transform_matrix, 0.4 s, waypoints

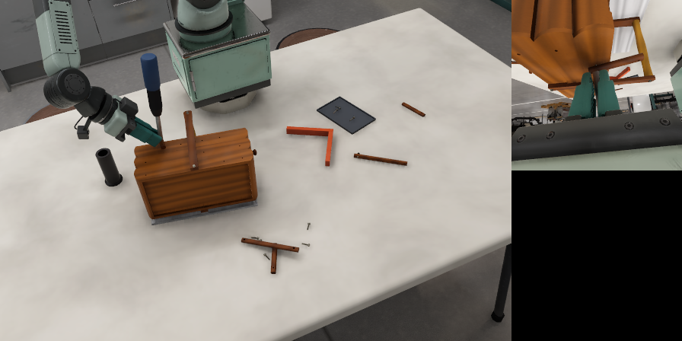R 329 -276 189, 10 63 -77, -99 12 -3, 10. Camera 1240 -337 920, -67 22 -70, 39 92 -8
matrix: -0.071 -0.992 0.102 0.329 -0.771 0.120 0.625 -0.276 -0.633 -0.034 -0.774 0.189; gripper: 0.010

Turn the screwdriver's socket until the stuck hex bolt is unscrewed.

matrix: 0.156 -0.985 -0.072 0.333 -0.757 -0.166 0.632 -0.274 -0.635 -0.044 -0.771 0.188; gripper: 0.000
